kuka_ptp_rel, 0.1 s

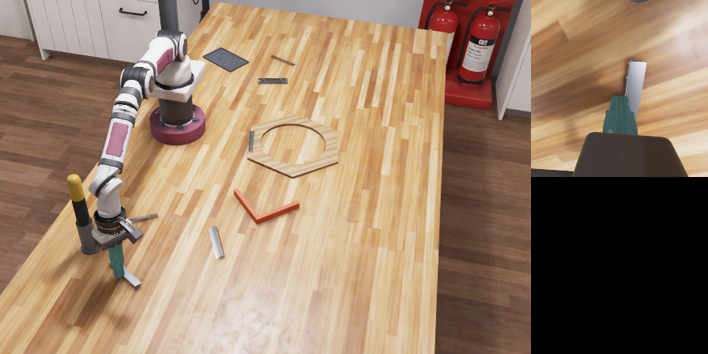R joints 83 72 42 -17 67 108, 76 -591 24, 3 -14 -99, 50 86 -11, 0. Camera 603 -1361 1107, -17 73 -66, 97 25 2

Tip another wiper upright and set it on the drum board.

PTP_REL {A1 0.11, A2 0.39, A3 -0.90, A4 -0.19, A5 0.62, A6 -0.31}
